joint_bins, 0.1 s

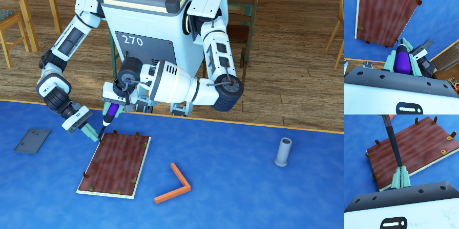R joints 51 33 -52 99 81 -60 129, 439 -46 67, 0 75 -66, 100 -1 0, 2. L joints 82 33 -63 110 82 -81 103, 440 44 214, -2 -47 -88, 55 -74 39, 32. Torso joints 462. Base. Camera 1200 628 878, -74 -34 -59, -42 91 0

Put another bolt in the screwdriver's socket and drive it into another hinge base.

128 128 128 128 128 128 128 1 129 128 127 129 127 129 90 0 128 128 128 128
